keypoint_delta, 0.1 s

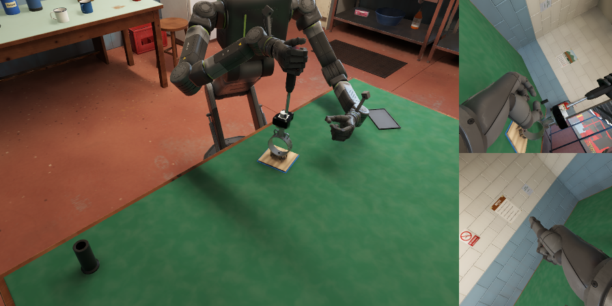R 252 411 932, 95 -2 -30, -30 -5 -95, 0, tips 66 95 80, 22 38 66, 5 34 61, -11 34 62, -29 46 73. L 345 685 979, -95 -23 -21, -21 -1 98, 4, tips 18 -34 106, 18 -61 108, 6 -44 74, -10 -40 66, -21 -39 60. Base. Camera 835, 0 64 77, 100 0 0

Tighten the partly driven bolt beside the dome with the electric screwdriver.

R500504501501502499501502499t498501500i500502497m500503496r500502497l500500499 L500500500501500496499500505t500500500i500500500m500500500r500500500l500500500 B500500500
